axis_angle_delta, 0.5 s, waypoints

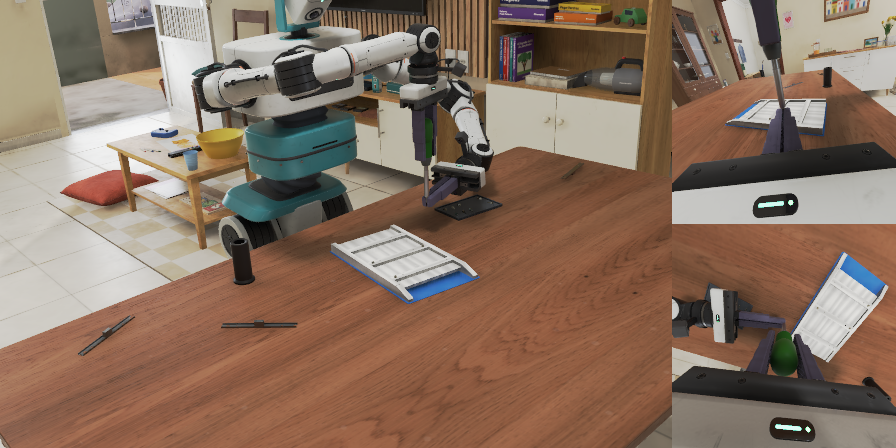R 421 70 207, 0 0 -100, 21 -98 0, 35. L 418 80 85, 21 -97 -11, -98 -21 0, 2. Base. Camera 1553 -1097 722, -73 57 -39, 64 77 -7

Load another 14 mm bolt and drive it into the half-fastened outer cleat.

right position: -0.1 0.0 -0.7; rotation: -0.68 -0.72 0.15 0.2; gripper: 0.0
left position: 0.0 0.0 0.1; rotation: -0.95 -0.24 -0.21 0.3; gripper: 0.0
base: 0.0 0.0 0.0
